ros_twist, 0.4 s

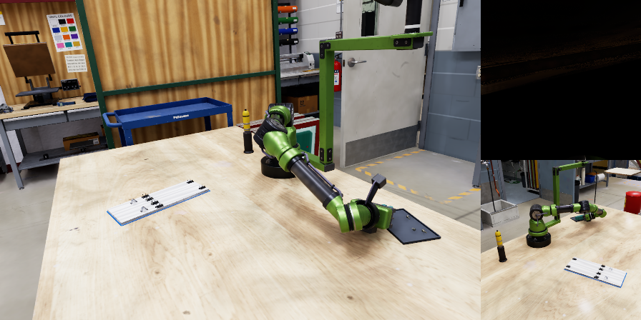R -32 458 23, -89 -31 -34, 33 -94 0, 5. Camera 621 1013 473, -38 -86 -33, -90 43 -8

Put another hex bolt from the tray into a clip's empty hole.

twist: {linear: {x: 0.023, y: -0.008, z: 0.056}, angular: {x: -0.01, y: -0.03, z: -0.11}}
gripper: {position: 0.000}
